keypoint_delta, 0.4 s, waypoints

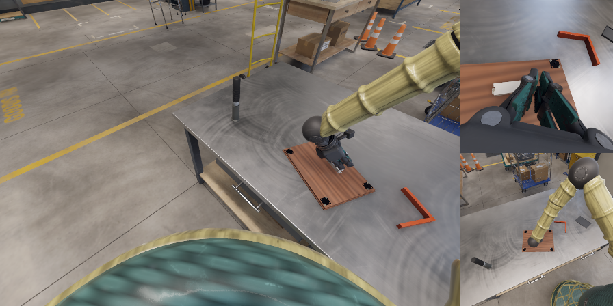R 440 578 431, 70 71 -5, -8 0 -100, 6. Camera 662, 0 77 64, 100 0 0

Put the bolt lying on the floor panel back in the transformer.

R552479516433543453418543469
